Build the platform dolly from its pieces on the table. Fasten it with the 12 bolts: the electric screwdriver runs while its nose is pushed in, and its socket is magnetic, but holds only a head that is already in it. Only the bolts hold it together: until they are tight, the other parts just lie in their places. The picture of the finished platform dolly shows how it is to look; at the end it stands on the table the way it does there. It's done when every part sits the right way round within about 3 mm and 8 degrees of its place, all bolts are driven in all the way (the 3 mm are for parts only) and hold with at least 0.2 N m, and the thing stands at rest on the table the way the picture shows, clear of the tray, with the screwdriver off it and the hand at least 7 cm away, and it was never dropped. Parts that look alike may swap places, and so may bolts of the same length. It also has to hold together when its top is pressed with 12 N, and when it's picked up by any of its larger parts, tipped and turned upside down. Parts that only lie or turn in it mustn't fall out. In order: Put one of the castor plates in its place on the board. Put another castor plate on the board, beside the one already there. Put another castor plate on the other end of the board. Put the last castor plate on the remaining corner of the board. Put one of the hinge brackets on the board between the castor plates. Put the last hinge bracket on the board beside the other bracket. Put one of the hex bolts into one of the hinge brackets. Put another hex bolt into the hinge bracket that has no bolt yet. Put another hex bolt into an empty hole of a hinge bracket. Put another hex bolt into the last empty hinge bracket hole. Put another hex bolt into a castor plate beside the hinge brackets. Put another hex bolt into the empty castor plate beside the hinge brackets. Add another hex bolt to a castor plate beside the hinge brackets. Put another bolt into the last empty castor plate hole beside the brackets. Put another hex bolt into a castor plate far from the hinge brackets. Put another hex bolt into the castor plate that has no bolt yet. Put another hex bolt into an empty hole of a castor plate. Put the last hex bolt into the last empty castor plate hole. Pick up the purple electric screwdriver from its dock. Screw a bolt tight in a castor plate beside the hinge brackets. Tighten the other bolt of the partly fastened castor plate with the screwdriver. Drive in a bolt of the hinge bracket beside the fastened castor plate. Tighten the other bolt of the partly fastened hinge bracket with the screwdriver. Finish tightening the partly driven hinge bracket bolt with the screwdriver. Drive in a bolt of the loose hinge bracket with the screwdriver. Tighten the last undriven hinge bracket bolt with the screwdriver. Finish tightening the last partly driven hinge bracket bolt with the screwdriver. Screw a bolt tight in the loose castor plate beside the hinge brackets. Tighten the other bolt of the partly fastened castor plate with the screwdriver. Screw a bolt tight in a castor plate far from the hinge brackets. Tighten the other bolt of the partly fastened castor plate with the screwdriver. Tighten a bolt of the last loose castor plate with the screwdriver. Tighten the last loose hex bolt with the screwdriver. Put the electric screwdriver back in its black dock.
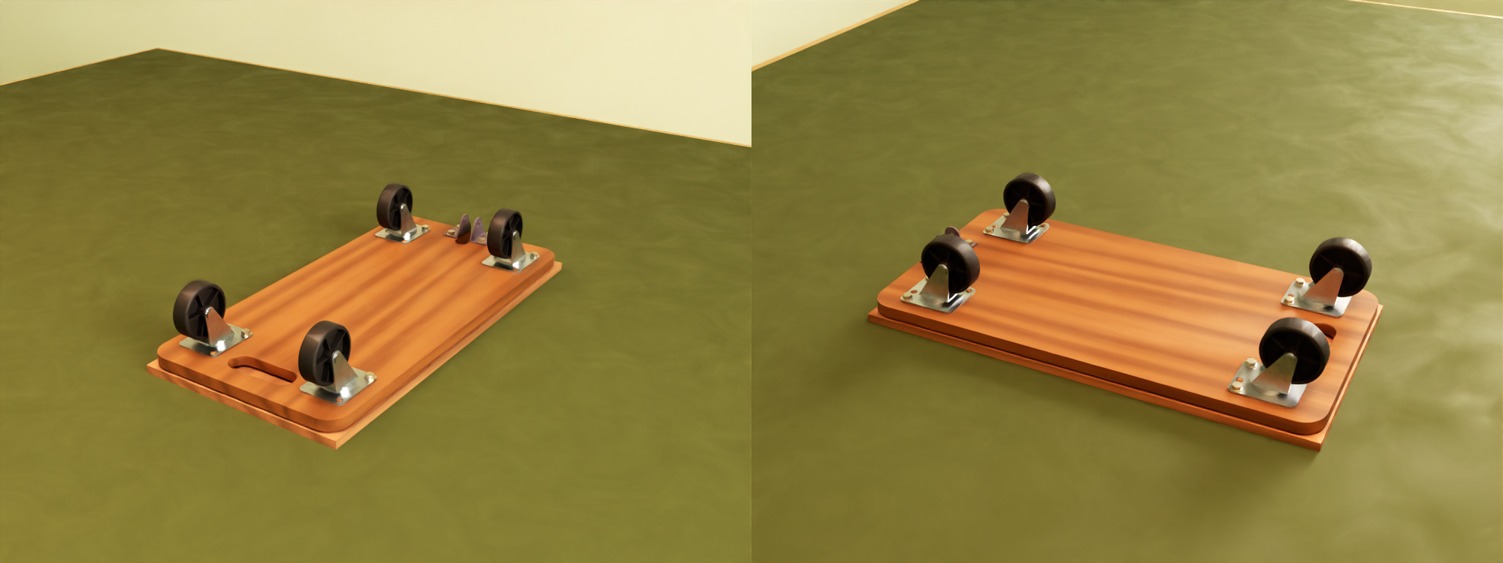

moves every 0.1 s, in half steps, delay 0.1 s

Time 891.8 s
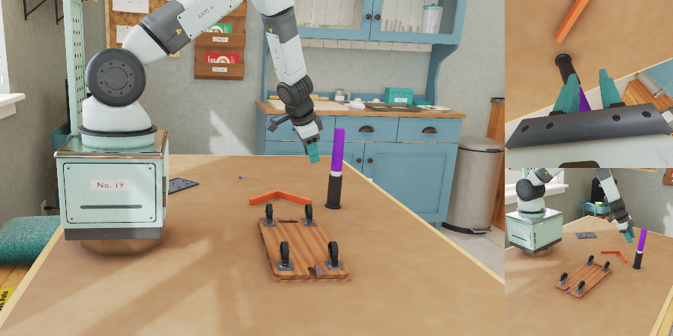C516 R547584576531587539468470590034e497467518

R460506573486444489500
R449508589482436486500
R442516597482430486500
R441520595485430487500
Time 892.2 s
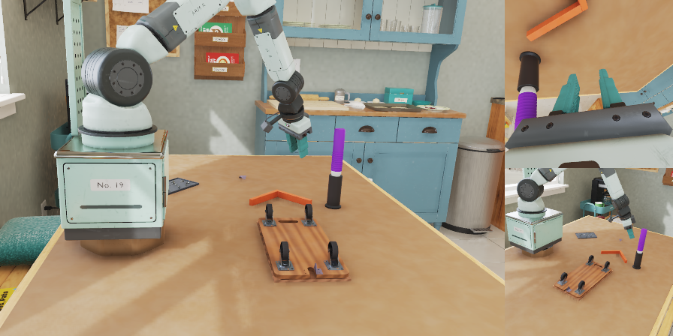C516 R537586594520589541429484569034e486469538

R433522592486430489500
R432520584486432489500
R426524587486428489500
R430530580487432491500
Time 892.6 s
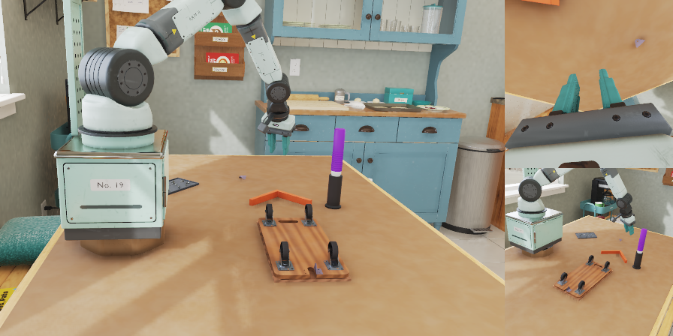C516 R522590613506592538403497525034e479476552

R424534577487432495500
R421538571487434495500
R421546562489436496500e471558551
R429554550492442497500
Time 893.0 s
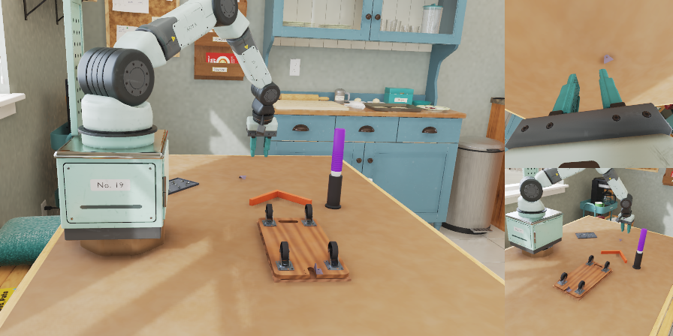C516 R506599627493595529403500476034e473487563

R445556538493456499500
R462552527496470500500
R480532514497486499500
R494512505500496500500
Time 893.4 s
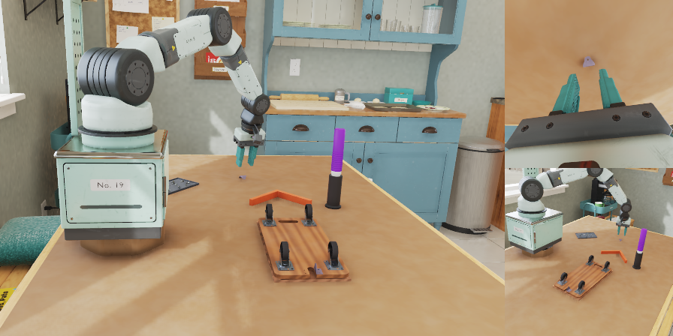C516 R497609633488597522411499454034e471498569

hold
hold
hold
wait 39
R500504500
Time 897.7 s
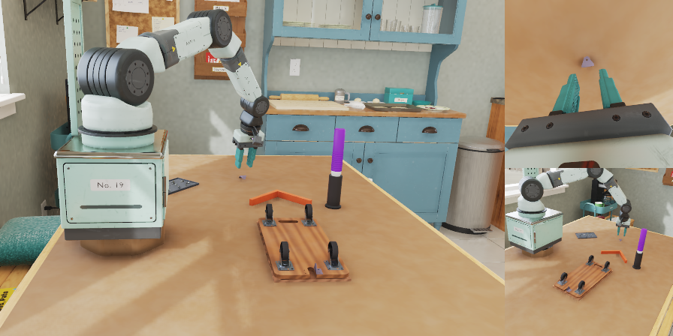C516 R497609633487597523411499454034e471498569

R500514500
R502524499
R503532496
R503534496
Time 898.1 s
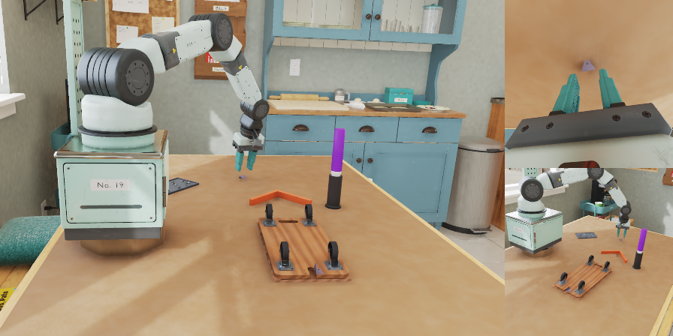C516 R498613633487597523411499454034e472501570

R501528497
R501520497
R500512500
R500508500
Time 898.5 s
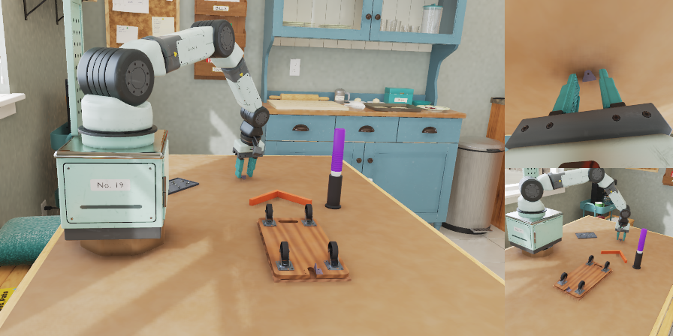C516 R498618633487597523411499454034e473504570

R498504501
R500504500
hold
R500502500500502500466
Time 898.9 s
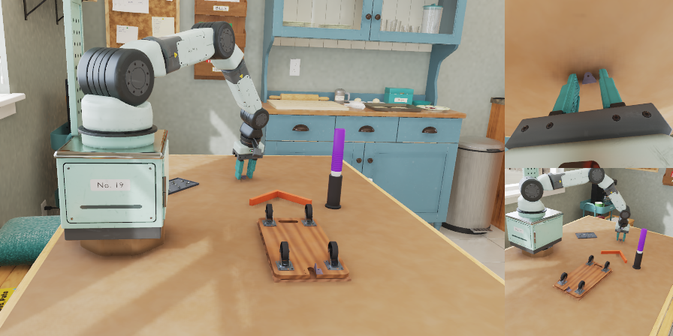C516 R498619633487597523411499454034e473505570

hold
R500500500500500500500
hold
hold
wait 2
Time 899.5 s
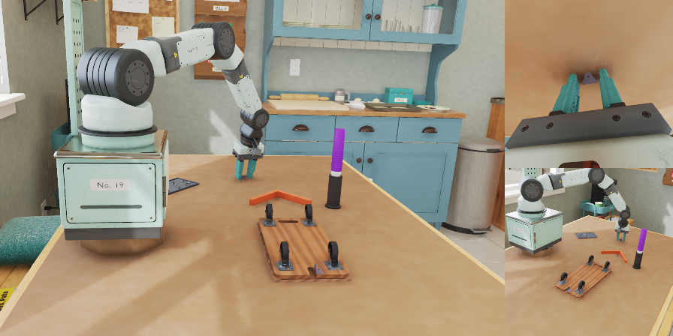C516 R498619633488597523411499454034e473505570

hold
hold
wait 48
R500498500
R502482499
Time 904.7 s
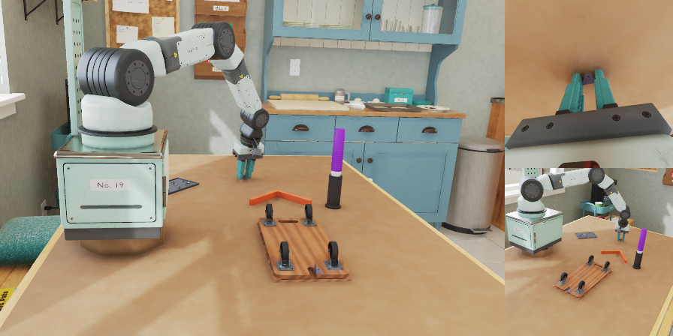C516 R498619633488597523411499454022e473505570

R505464496501498497500
R513452481501494488500
R525446459503488479500
R536452436501482466500
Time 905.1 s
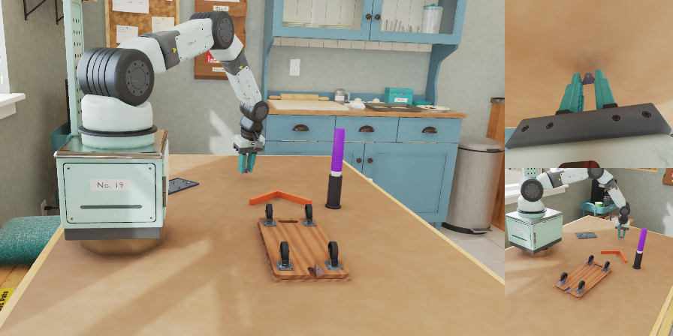C516 R500609629494597524414508450022e472494567

R543466415500478458500
R542480402497476453500
R540488394494476450500
R537492391486476449500
